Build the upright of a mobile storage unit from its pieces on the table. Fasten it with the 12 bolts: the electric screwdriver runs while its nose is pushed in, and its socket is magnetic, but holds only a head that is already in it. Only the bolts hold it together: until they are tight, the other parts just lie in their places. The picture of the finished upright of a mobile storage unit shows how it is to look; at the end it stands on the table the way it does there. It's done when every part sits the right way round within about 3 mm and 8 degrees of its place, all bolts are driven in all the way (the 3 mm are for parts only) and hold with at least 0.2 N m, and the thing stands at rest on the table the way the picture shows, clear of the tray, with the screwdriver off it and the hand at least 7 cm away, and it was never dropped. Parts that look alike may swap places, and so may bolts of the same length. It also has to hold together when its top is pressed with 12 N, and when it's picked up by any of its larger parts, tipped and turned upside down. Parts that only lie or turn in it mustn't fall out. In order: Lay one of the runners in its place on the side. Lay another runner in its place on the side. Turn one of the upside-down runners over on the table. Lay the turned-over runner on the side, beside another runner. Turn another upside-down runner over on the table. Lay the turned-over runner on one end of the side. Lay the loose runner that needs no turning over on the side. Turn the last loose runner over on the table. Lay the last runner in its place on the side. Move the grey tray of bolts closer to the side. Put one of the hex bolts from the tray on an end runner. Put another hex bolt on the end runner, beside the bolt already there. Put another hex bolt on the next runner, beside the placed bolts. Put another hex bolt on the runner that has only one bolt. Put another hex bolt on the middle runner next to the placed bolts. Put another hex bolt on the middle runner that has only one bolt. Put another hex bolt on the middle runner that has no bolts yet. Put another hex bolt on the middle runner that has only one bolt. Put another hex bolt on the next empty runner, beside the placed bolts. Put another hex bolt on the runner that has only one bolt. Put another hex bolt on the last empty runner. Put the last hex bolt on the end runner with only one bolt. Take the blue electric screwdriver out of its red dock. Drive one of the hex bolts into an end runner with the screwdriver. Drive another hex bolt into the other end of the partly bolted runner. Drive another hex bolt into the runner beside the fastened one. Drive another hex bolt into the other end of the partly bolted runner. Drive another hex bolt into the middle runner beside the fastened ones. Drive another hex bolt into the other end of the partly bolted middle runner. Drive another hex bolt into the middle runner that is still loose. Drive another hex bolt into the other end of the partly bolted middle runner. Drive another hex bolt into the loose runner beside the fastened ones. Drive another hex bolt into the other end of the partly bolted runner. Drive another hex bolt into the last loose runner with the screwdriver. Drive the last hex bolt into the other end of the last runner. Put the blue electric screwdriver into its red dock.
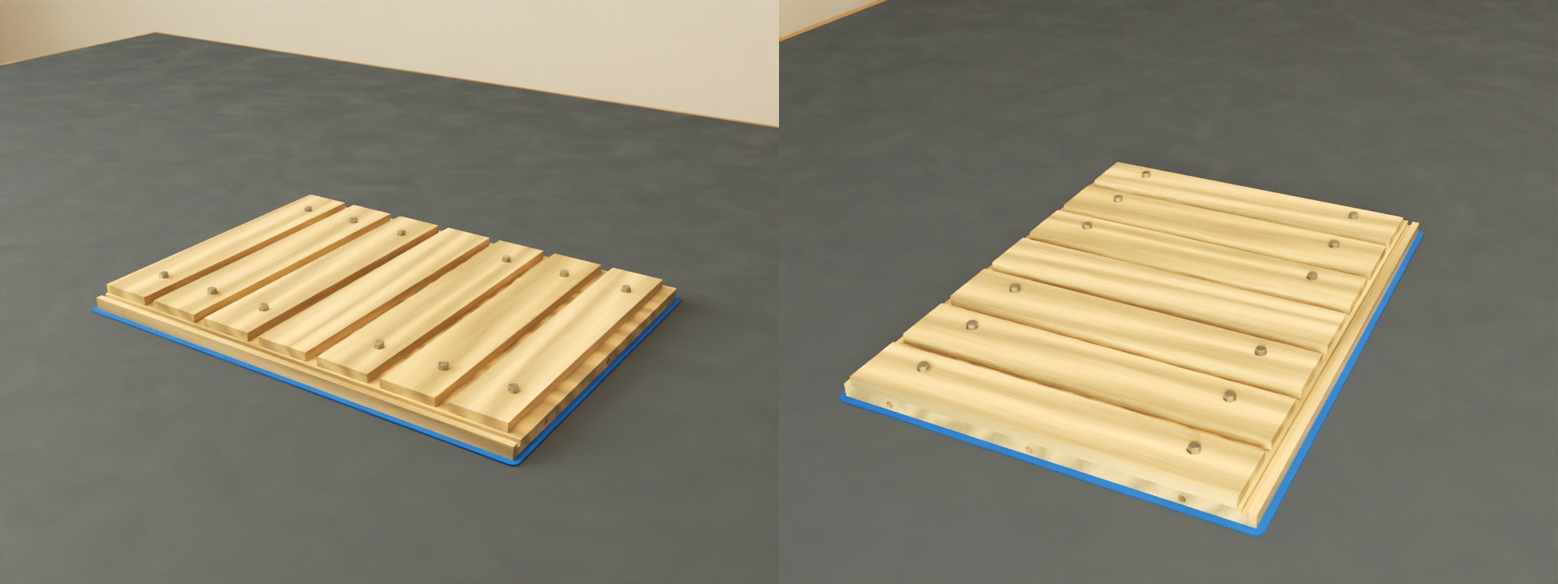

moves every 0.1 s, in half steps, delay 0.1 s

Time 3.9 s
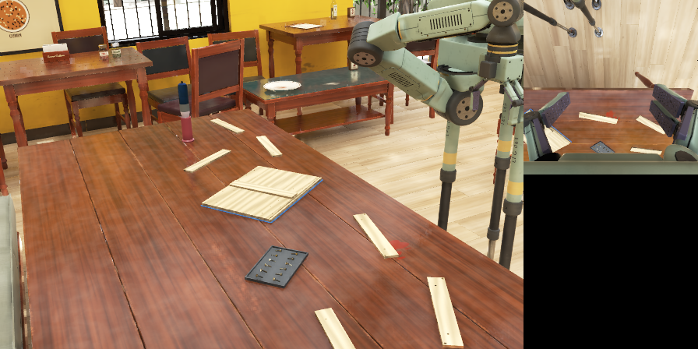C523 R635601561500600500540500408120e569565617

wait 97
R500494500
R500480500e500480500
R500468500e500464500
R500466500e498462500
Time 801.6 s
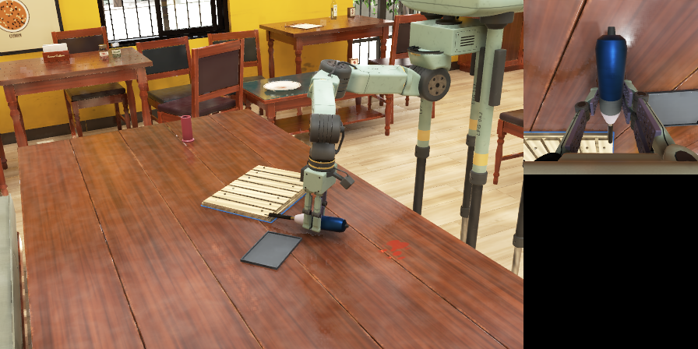C523 R528662555492600504448499415037e548593641

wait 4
R496498501
R494500501
R497500503
R499500506
R499500504
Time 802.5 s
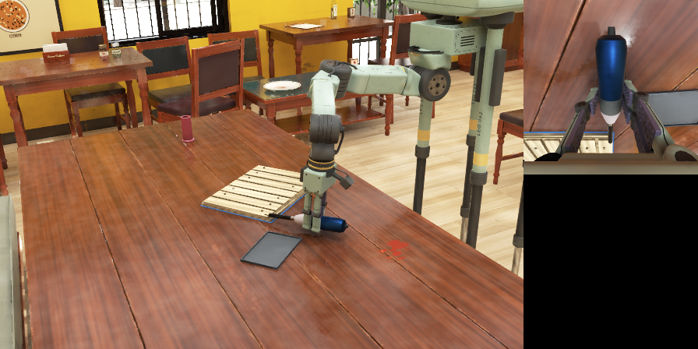C523 R528662555491600504448499415037e548593641

R494498499
R494500499
R497500505
R497500505
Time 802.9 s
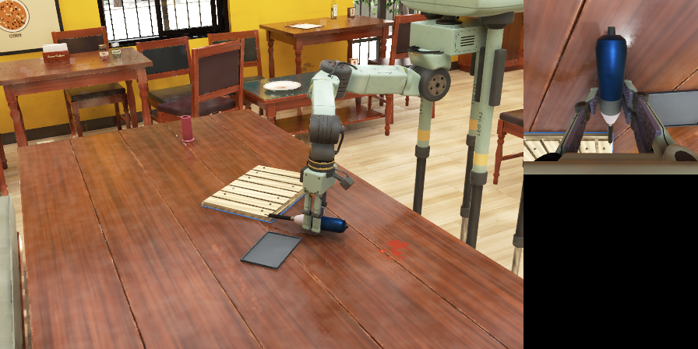C523 R528662555492600504448499415037e548593641

hold
R493500504
R491500506
R491500506
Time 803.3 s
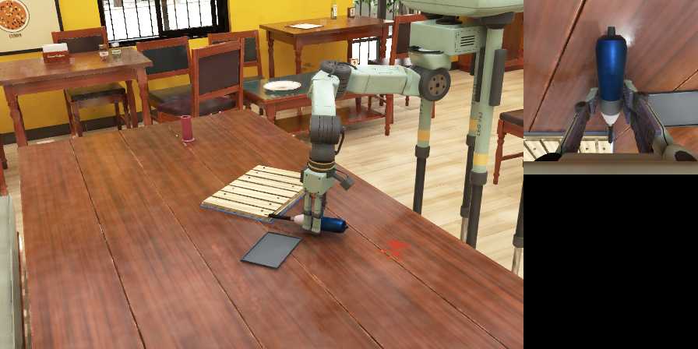C523 R528662555491600504448499414037e548593641

R491500506
R491500504
R491500504
hold
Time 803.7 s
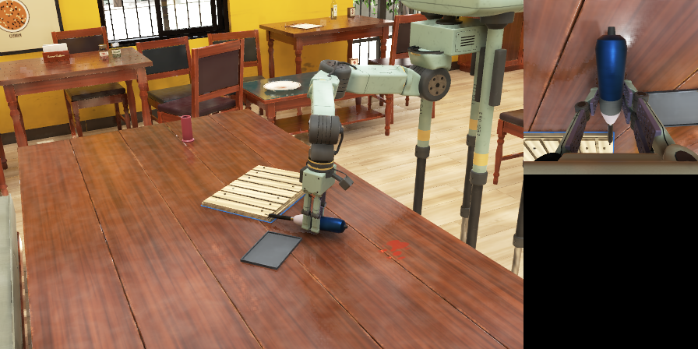C523 R527662555491600504448499415037e548593641

hold
hold
hold
hold
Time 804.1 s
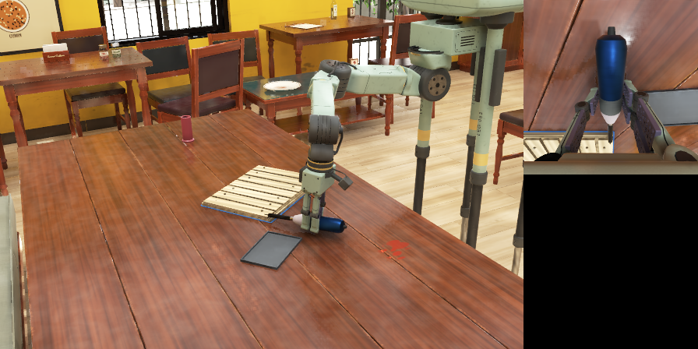C523 R527662555491599504448499415037e548593641

hold
hold
hold
R497500503
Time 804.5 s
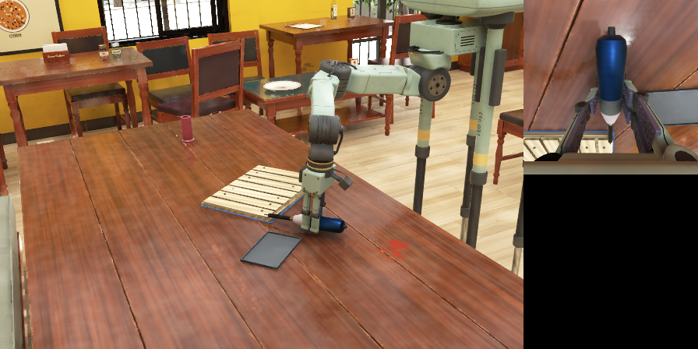C523 R527662555491599504448499415037e548593641

R498496498
R499484494497504495500
R493468489494510491500
R482446484488520484500
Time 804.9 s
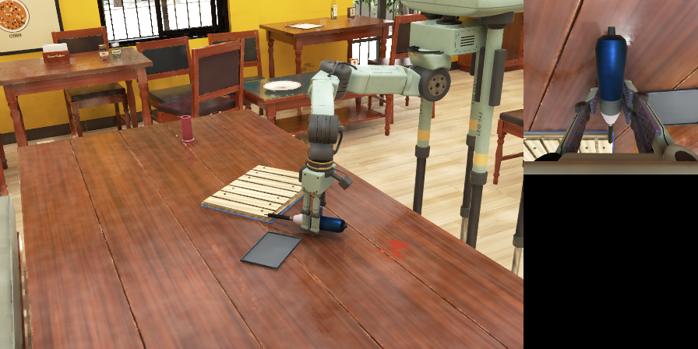C523 R527660555494600503446499416037e548593641

R467432481483528477500
R442434489476538477500
R426444498474542477500
R412452510473544480500
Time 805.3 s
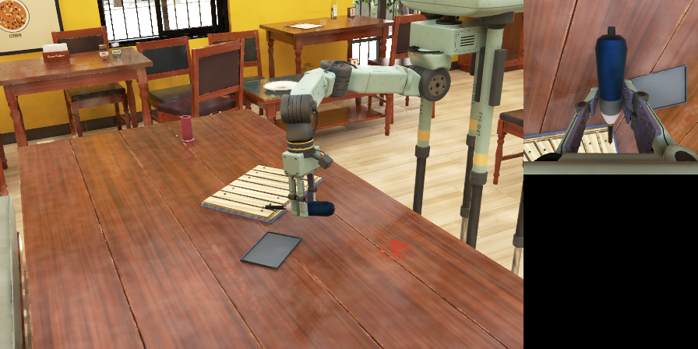C523 R517647552509599488427499431037e548593641

R406456519473546481500
R401462526472548484500
R406468528470546486500
R404470536469546491500
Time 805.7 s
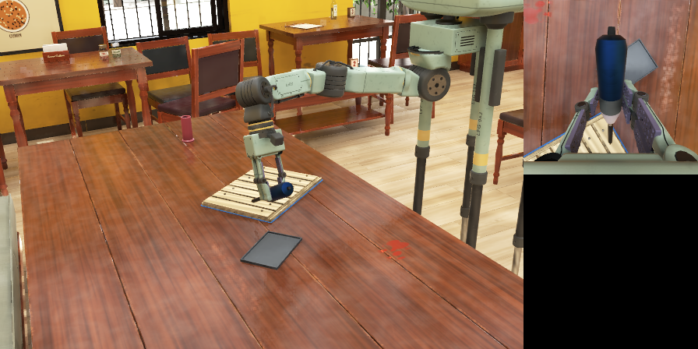C523 R496639556515592463408499461037e545595648

R407470544468546495500
R411468551467546497500
R414470556465546498500
R420474563465548500500
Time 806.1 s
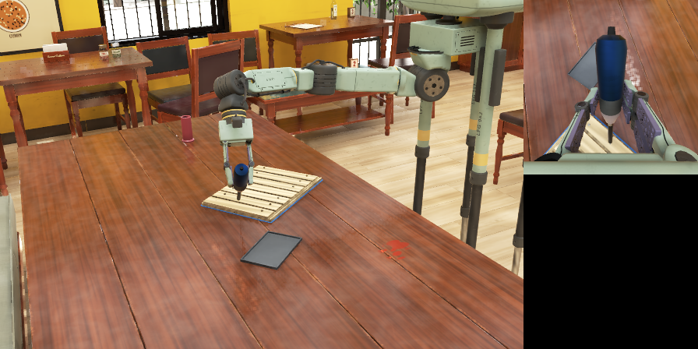C523 R476633566501579439400498495037e540598668

R427476568464548504500e492514629
R434476572465548510500
R445478574468546511500
R458486569470542511500
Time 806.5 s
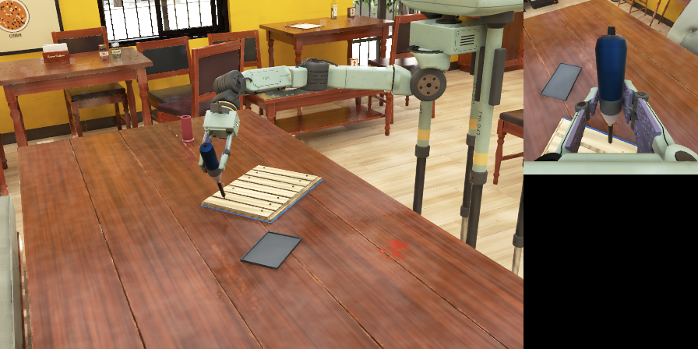C523 R460628581473561425405498532037e540600695

R472492556474534510500
R488500536481520508500
R498504519489508507500
R499504506
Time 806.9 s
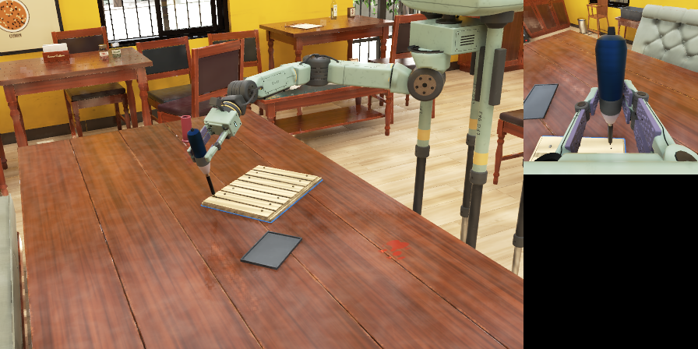C523 R455627591454545424414499551037e542600706

R500500502
hold
hold
hold
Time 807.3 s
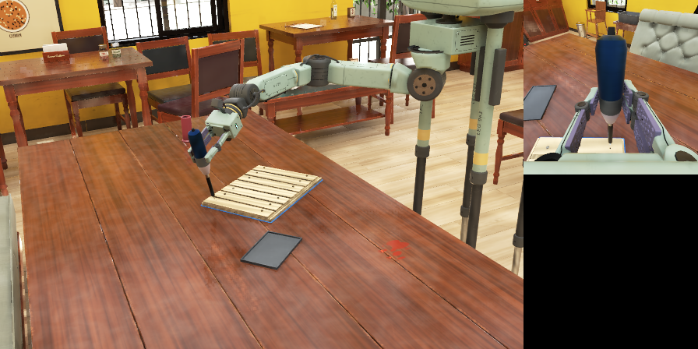C523 R455628592453544424415499552037e543601708

hold
hold
hold
hold
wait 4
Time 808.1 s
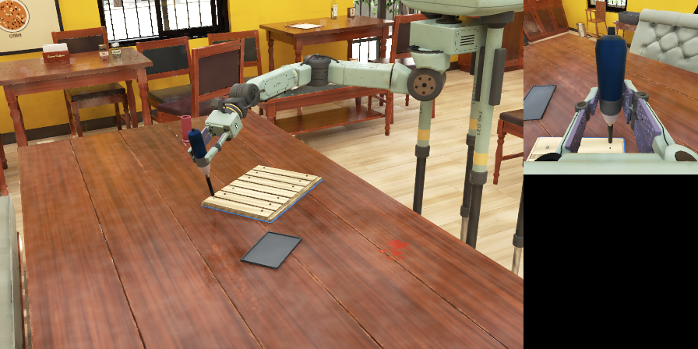C523 R455628592453544424415499552037e543601708

hold
hold
hold
hold
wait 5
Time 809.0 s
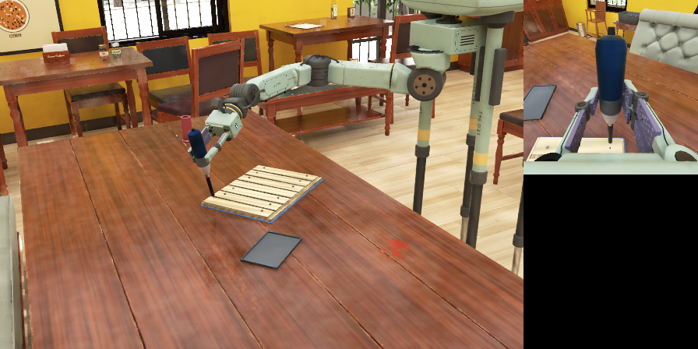C523 R455628592453544424415499552037e543601708

hold
hold
hold
hold
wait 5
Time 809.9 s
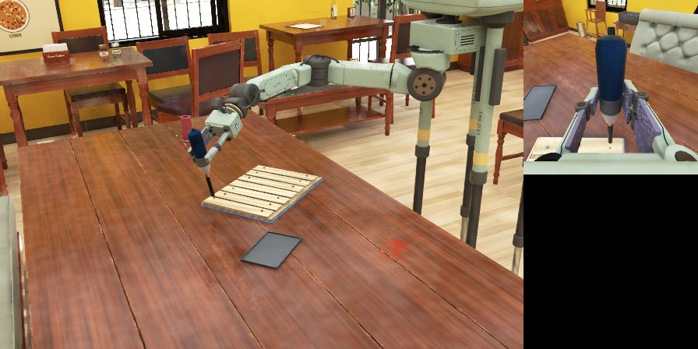C523 R455628592453544424415499552037e543601708

hold
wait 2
R501498504
R503502505
R506504507
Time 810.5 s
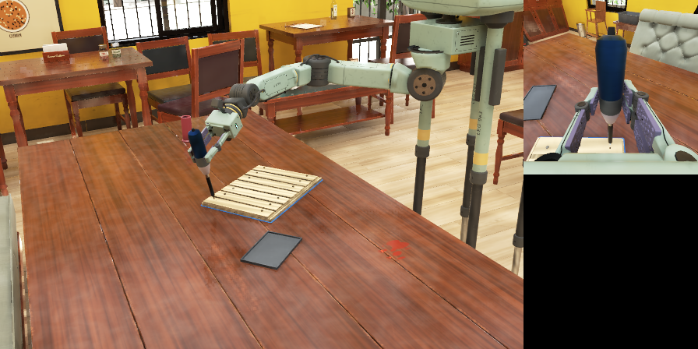C523 R455628592453544424415499552037e543601708

R506506509
R504504509
R503504505
R502504502
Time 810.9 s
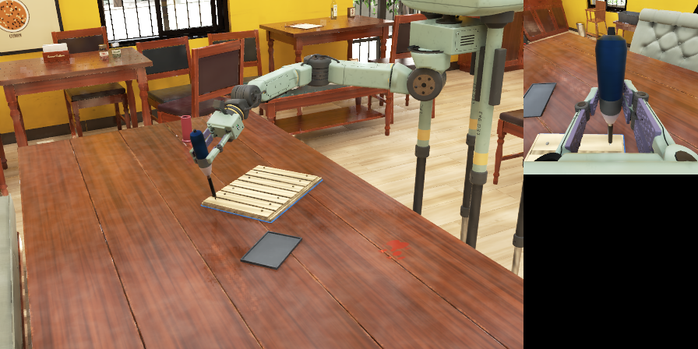C523 R456629594453544424415499552037e543601710

hold
R500504502
R498502502
R497502503
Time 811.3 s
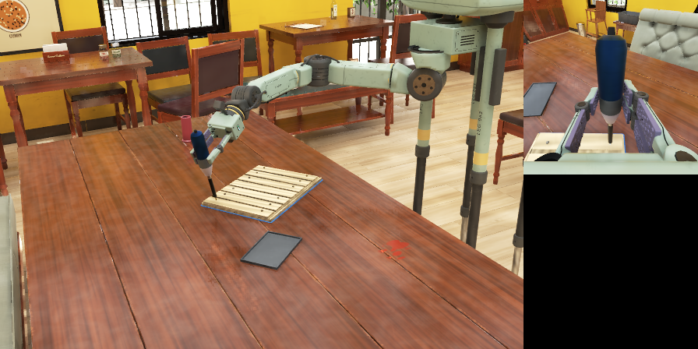C523 R456630594453543423415499552037e543602710

hold
R502500500
R503500497
R500500498500500500500
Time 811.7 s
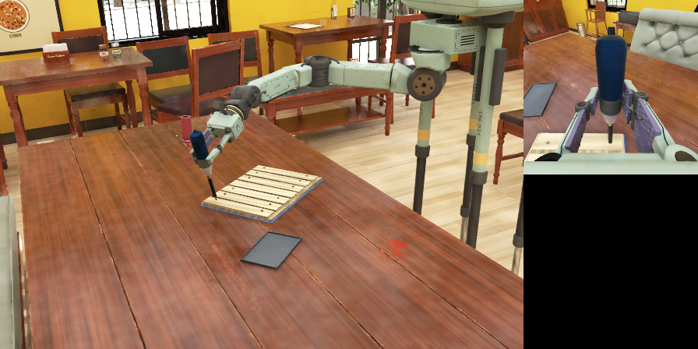C523 R456630594453544423415499552037e543601710

R496498501
R498498498
R502498498
R502494498
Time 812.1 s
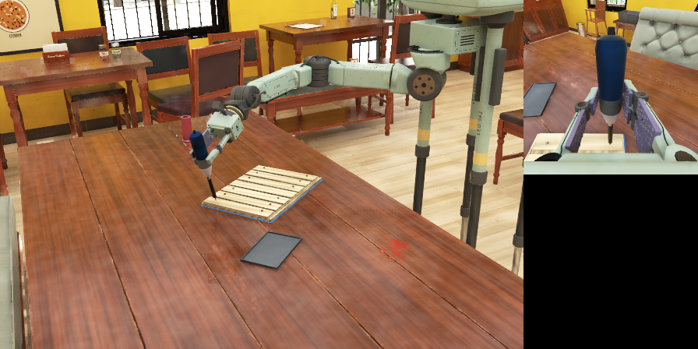C523 R455630594453544423415500552037e543602709

R500496498
R500498500497500503500
R503498503495500503500
R507498513489500507500
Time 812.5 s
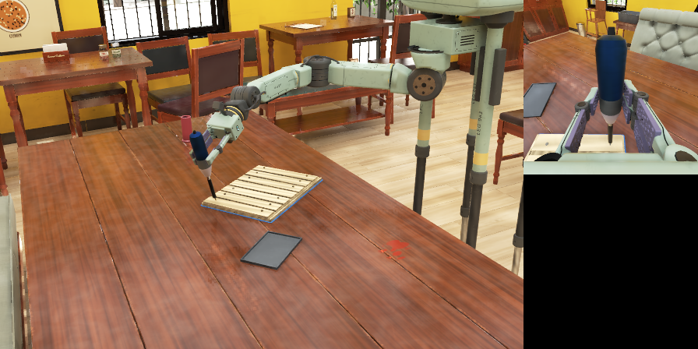C523 R456630594453543423415499552037e543602710

R513498520484500510500
R513498522482500510500
R513500520484500510500
R515500519484500512500
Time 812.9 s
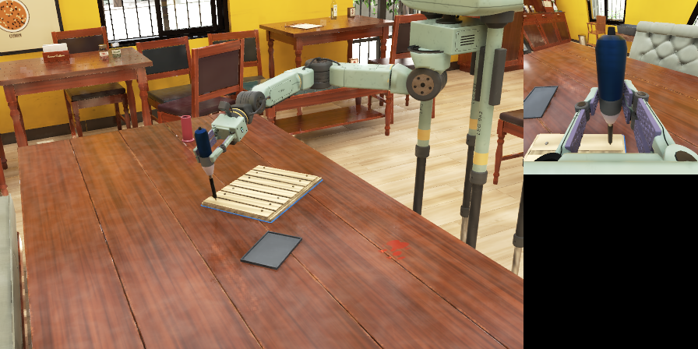C523 R458630598450532419415499552037e546607718

R515498519484500510500
R510500518487500507500
R507500513491498506500
hold
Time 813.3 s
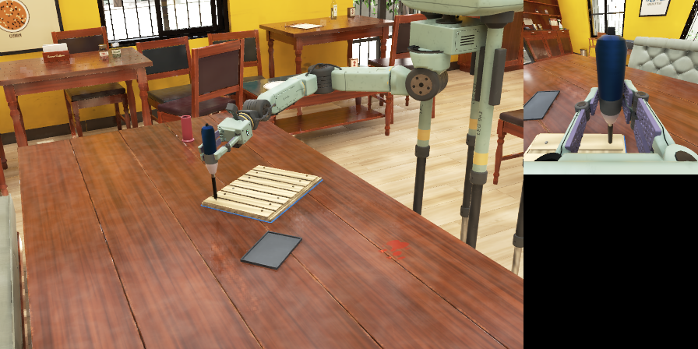C523 R461631602448520417415499553037e550615723

hold
hold
hold
Re502508500
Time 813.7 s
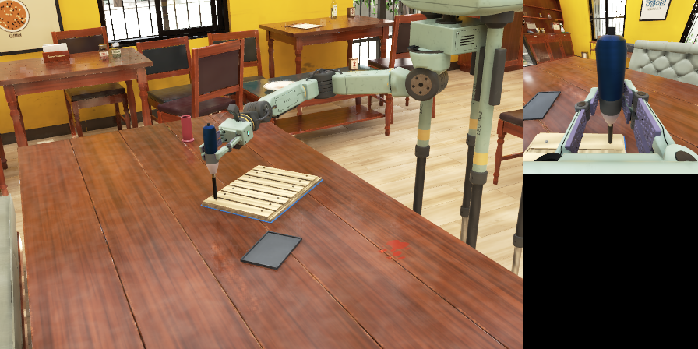C523 R461631602449519416415499552037e550616723

R502500500
R502502502
R502506502
R500506502
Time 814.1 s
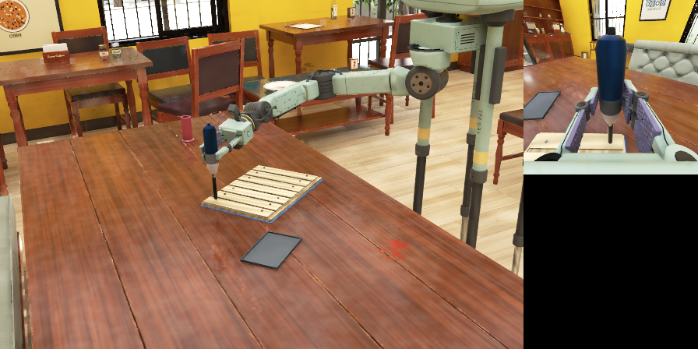C523 R461631602449518416415499552037e550618723

R500510500
R498510500
R500510500
hold
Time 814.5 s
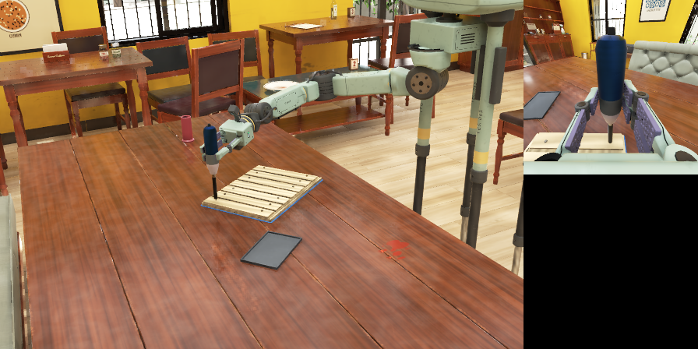C523 R461631602449518416415499552037e550619723

hold
hold
hold
R498508498
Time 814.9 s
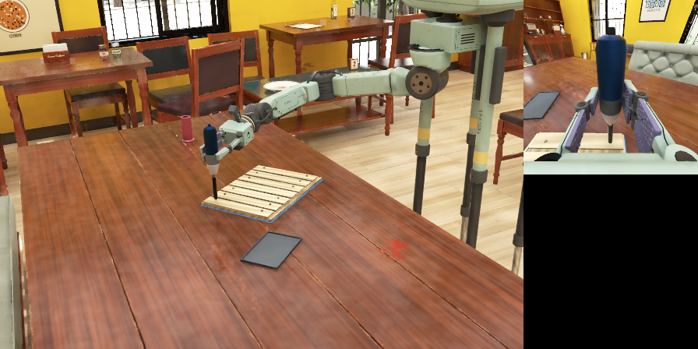C523 R461631602448518416415499552037e550619723

hold
hold
R500510500
hold
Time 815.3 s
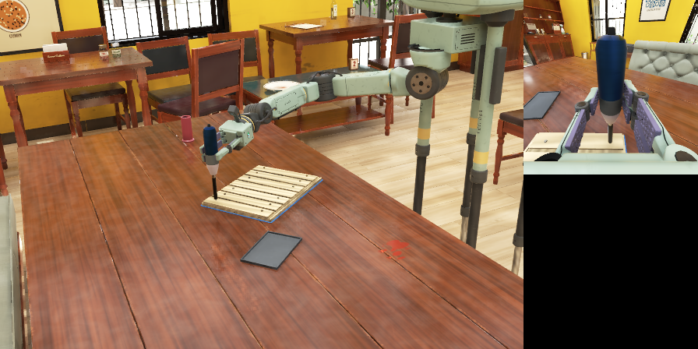C523 R461632602449518416415499552037e550619723

hold
R498508498
hold
hold
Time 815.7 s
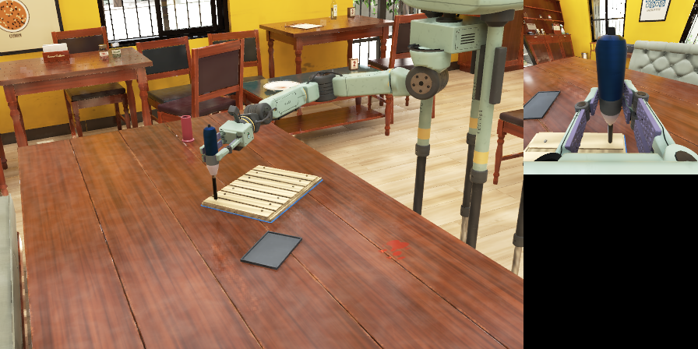C523 R461632602449518416415499552037e550619723

R500510500
hold
hold
hold
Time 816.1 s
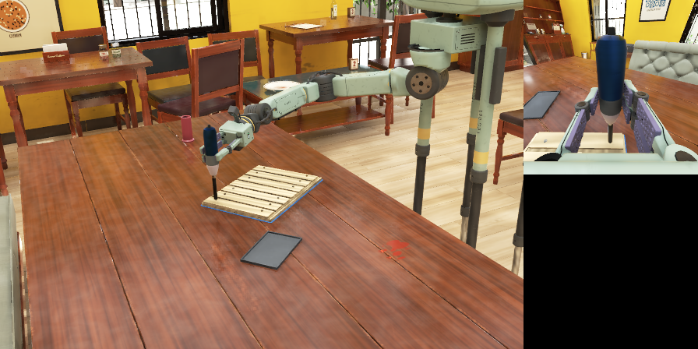C523 R461632602449518416415499552037e550619723

hold
hold
hold
R498510500
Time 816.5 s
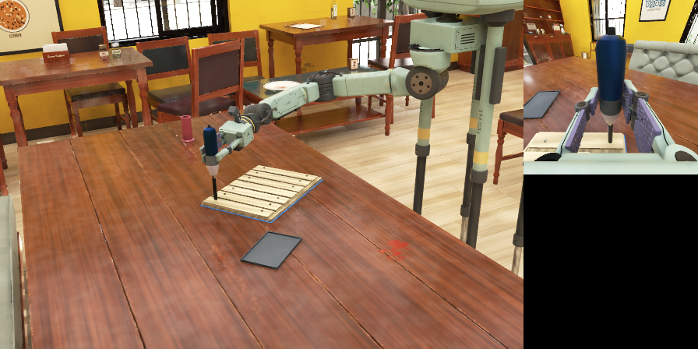C523 R461632602449518416415499552037e550619723

hold
R498510500
hold
hold
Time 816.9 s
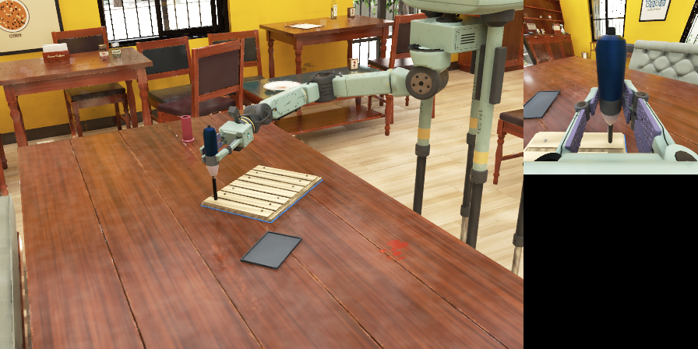C523 R461632602449518416415499552037e550620723

R500510500
hold
hold
R500510498
